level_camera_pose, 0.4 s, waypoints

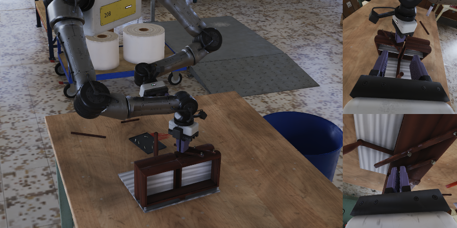R 63 991 1640, 0 100 0, 83 1 -55, 6. L -14 902 1789, 45 36 -82, -88 0 -48, 54. Base. Camera 1174, 1 46 89, 100 -2 0
R516748660500600500583501445006 L497725697545536418412500452054 B500500500

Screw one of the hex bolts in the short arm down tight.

R516748660500600500594500467021 L497726697
